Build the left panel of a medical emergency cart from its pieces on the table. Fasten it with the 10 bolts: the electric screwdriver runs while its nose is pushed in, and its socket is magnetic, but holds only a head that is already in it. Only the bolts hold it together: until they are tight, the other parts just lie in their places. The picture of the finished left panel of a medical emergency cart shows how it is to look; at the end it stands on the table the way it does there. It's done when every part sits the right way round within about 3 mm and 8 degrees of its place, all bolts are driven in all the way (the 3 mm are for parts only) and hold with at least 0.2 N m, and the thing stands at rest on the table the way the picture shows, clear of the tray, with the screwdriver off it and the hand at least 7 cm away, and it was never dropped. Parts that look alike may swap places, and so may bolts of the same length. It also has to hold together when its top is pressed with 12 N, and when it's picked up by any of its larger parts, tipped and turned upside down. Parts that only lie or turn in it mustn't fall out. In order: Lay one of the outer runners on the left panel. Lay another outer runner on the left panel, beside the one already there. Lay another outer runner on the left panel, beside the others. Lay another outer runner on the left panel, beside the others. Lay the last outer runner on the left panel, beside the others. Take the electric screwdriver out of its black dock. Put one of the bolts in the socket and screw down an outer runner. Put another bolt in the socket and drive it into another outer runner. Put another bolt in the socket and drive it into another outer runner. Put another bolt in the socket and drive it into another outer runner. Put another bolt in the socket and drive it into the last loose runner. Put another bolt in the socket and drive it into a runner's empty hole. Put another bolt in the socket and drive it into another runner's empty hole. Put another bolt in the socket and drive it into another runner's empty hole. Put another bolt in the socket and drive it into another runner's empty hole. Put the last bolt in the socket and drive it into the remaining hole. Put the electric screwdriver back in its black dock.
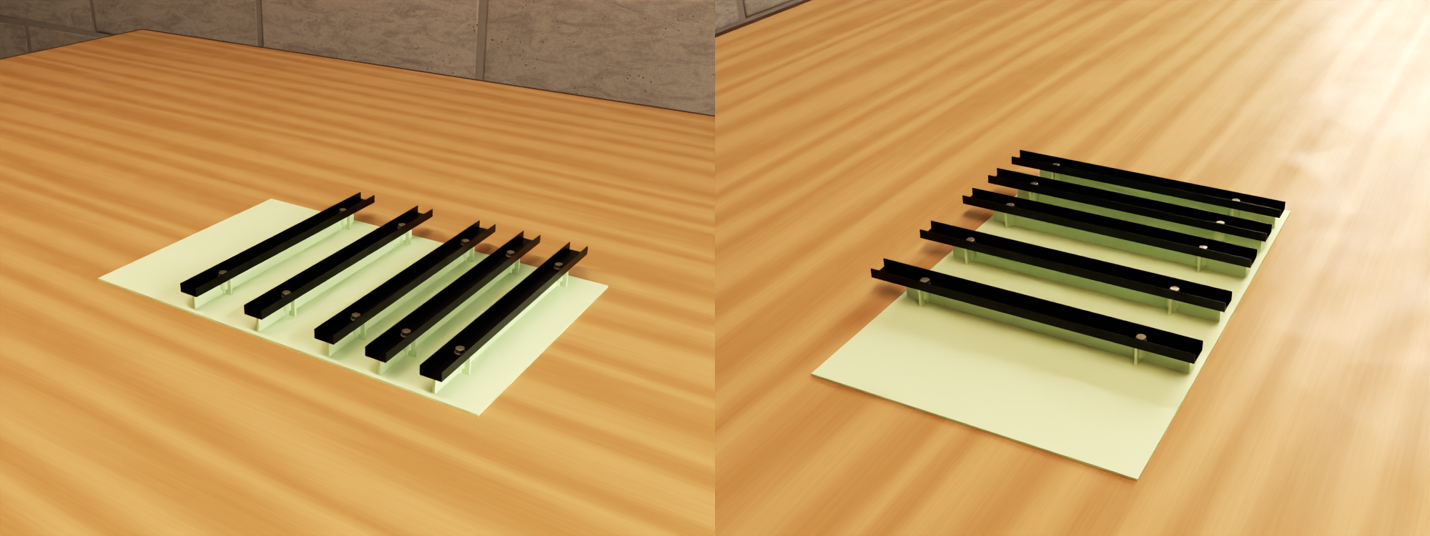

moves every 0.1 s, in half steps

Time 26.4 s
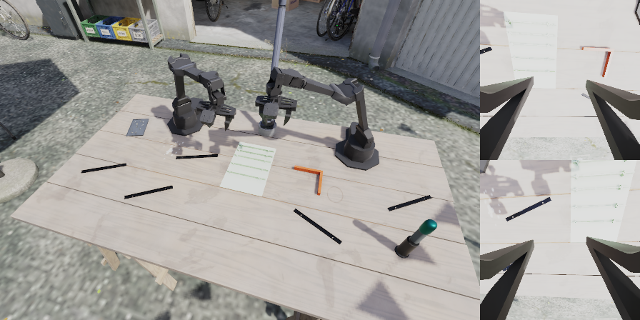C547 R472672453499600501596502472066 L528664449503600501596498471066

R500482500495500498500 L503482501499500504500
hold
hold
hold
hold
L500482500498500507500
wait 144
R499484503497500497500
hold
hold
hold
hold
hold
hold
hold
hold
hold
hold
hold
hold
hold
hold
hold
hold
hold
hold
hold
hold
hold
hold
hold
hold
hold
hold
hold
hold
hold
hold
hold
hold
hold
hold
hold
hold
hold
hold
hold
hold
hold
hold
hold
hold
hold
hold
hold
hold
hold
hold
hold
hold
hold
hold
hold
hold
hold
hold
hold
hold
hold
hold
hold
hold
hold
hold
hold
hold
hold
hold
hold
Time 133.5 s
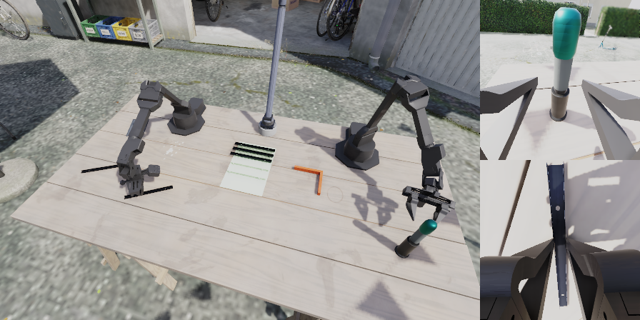C547 R381734415501600495475506597014 L647699358456527414411499546055

hold
R497486492496500501496
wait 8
R497484492
R497472486492500503500
R500460481490500501500
R500452481
R502442480
R506430481
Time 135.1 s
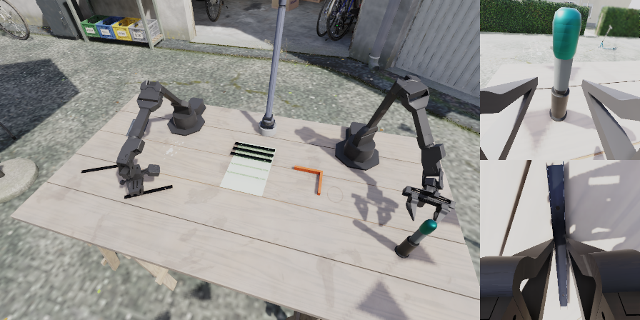C547 R381733415502600495475505597014 L647699358456527414411499546055

R517418481488502502500
R540412482490504501500
R570414482490508501500
R603424479491510499500
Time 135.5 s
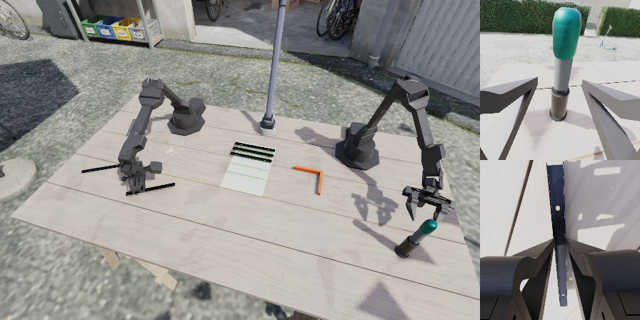C547 R387727415502600496479505598014 L647699358456527414411499546055

R629434476491512499500
R644444482490512497500
R648448489490514497500
R650450499490516497500
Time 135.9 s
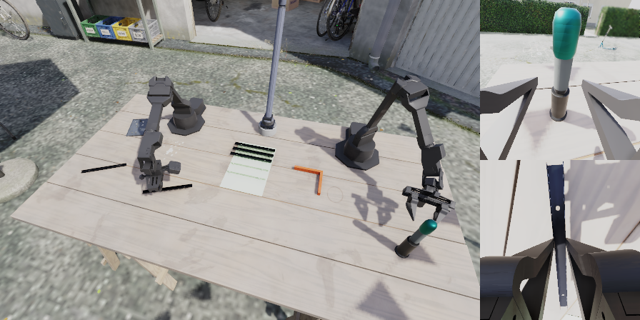C547 R409724413503600495487505599014 L647699358456527414411499546055

R649454510492516496500
R650454518492516496500
R650454524492516496500
R649454533492516496500
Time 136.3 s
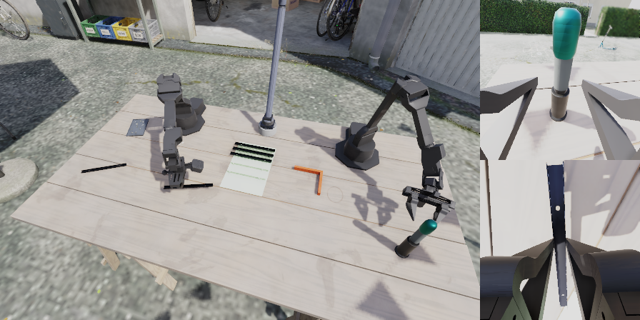C547 R433722416503600495498505600014 L647699358456527414411499546055

R647456540494516496500
R642456548494516496500
R635458555494516494500
R634458562494516494500
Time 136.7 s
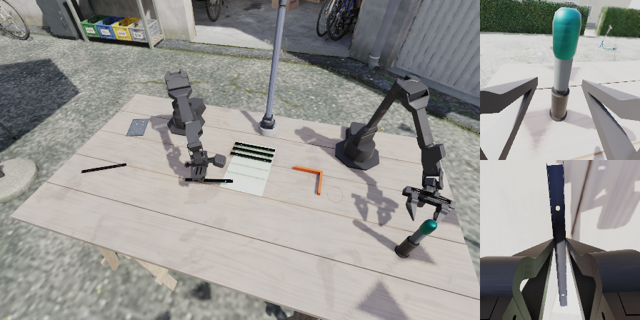C547 R455721425504600496508504600014 L647699358456527414411499546055

R632458564494516494500
R633458572495518493500
R632458581495516493500
R626458588495516493500
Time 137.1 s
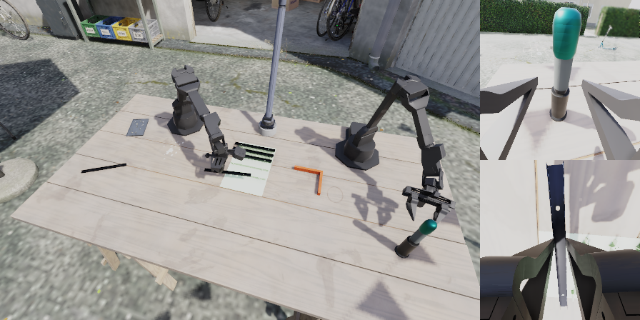C547 R475719436505600497519502598014 L647699358456527414411499546055

R618460590495516493500
R605466589497516492500
R591476585498514494500
R571494571498512494500
